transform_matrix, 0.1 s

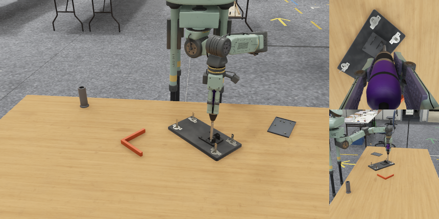R 760 70 200, -1 0 -100, 99 -14 -1, 36. Base. Camera 1823 -4 788, -86 -10 -50, -11 99 -1
matrix: 0.137 0.990 -0.006 0.760 0.991 -0.137 0.001 0.070 0.000 -0.006 -1.000 0.200; gripper: 0.036
base: 0.000 0.000 0.000

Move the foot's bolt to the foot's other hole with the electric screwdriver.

matrix: 0.138 0.990 -0.006 0.758 0.990 -0.138 0.001 0.074 0.000 -0.006 -1.000 0.196; gripper: 0.020
